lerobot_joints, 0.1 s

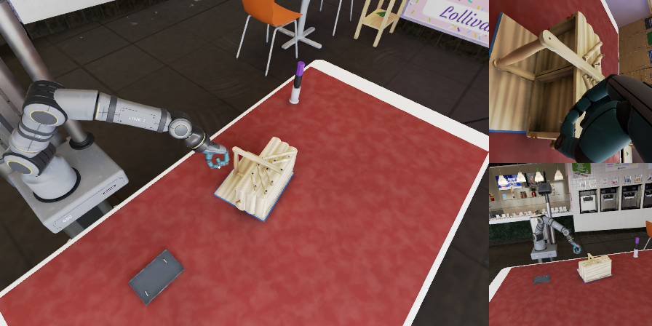R joints -35 31 16 87 -26 28 -4, 452 394 182, 23 -20 -95, 46 89 -7, 0, tips 15 33 90, 16 44 91, 6 36 59. Torso joints 517. Base. Camera 892 18 946, -40 46 -79, 74 67 1
{"j1.pos": -34.7, "j2.pos": 31.4, "j3.pos": 15.9, "j4.pos": 86.9, "j5.pos": -25.8, "j6.pos": 28.1, "j7.pos": -3.9, "grip.pos": 0, "thumb_x.pos": 14.6, "thumb_y.pos": 33.5, "thumb_z.pos": 90.1, "index_x.pos": 15.9, "index_y.pos": 44.2, "index_z.pos": 91.1, "middle_x.pos": 5.6, "middle_y.pos": 36.3, "middle_z.pos": 58.6, "t1.pos": 517.2, "forward.pos": 0.0, "left.pos": 0.0, "turn_left.pos": 0.0}

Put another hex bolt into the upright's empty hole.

{"j1.pos": -40.1, "j2.pos": 32.1, "j3.pos": 12.2, "j4.pos": 85.2, "j5.pos": -29.9, "j6.pos": 28.9, "j7.pos": 1.3, "grip.pos": 0, "thumb_x.pos": 14.6, "thumb_y.pos": 34.6, "thumb_z.pos": 89.7, "index_x.pos": 15.8, "index_y.pos": 43.0, "index_z.pos": 90.4, "middle_x.pos": 5.6, "middle_y.pos": 36.3, "middle_z.pos": 58.9, "t1.pos": 517.2, "forward.pos": 0.0, "left.pos": -0.1, "turn_left.pos": 0.0}
